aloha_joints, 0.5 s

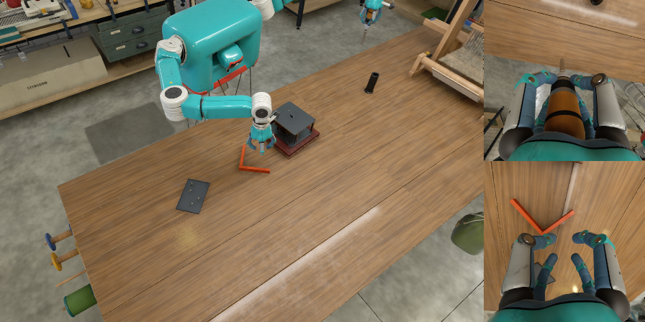R joints 83 53 -67 81 -87 91 -93, 548 -240 932, 2 5 -100, 75 -67 -2, 37, tips 0 -25 123, 25 0 123, 0 25 123, -25 0 123. L joints 104 96 -103 58 -71 95 -64, 406 680 1039, 0 0 -100, 71 -70 0, 28, tips 0 20 122, 22 0 122, 0 -21 122, -19 0 122. Torso joints 380. Base. Camera 1056 -840 1845, -44 43 -79, 70 72 0
[1.813, 1.672, -1.802, 1.009, -1.237, 1.660, -1.116, 0.22, 0.000, 0.020, 0.122, 0.022, 0.000, 0.122, 0.000, -0.021, 0.122, -0.019, 0.000, 0.122, 1.451, 0.920, -1.172, 1.415, -1.518, 1.582, -1.618, 0.29, 0.000, -0.025, 0.123, 0.025, 0.000, 0.123, 0.000, 0.025, 0.123, -0.025, 0.000, 0.123, 0.380, 0.000, 0.000, 0.000]

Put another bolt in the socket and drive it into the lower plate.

[1.830, 1.773, -1.789, 1.117, -1.266, 1.671, -1.062, 0.11, 0.001, 0.000, 0.110, -0.011, 0.001, 0.099, 0.006, 0.009, 0.103, 0.003, 0.002, 0.110, 1.467, 0.870, -1.177, 1.351, -1.521, 1.586, -1.670, 0.29, 0.000, -0.024, 0.123, 0.025, 0.000, 0.123, 0.000, 0.025, 0.123, -0.024, 0.000, 0.123, 0.380, 0.001, 0.008, -0.178]
